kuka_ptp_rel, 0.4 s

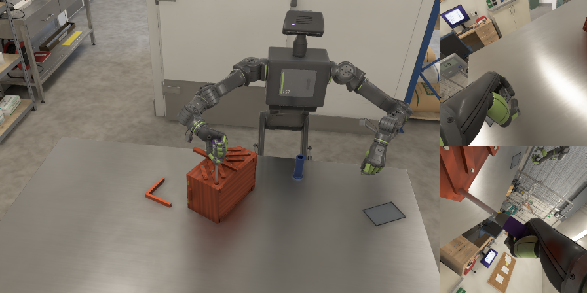R joints 84 39 -49 39 -64 64 32, 737 -329 1109, 96 15 -25, -20 97 -17, 0, tips 35 62 103, 20 35 71, 6 35 70, -9 32 65, -21 37 55. L joints 38 58 -29 107 68 -69 28, 502 262 902, -5 -29 -96, -99 17 0, 0, tips 18 -36 106, 19 -58 108, 7 -44 74, -10 -41 66, -21 -39 60. Torso joints 365. Base. Camera 1958 -255 2090, -80 -4 -60, -7 100 1

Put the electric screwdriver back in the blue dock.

R: PTP_REL {A1 0.29, A2 0.14, A3 0.17, A4 0.06, A5 0.09, A6 0.18, A7 -0.23}
R: SET_middle({middle_x -0.3, middle_y 0.9, middle_z -0.1})
R: SET_little({little_x 0.6, little_y 1.1, little_z 0.0})
L: GRIP(0.3)
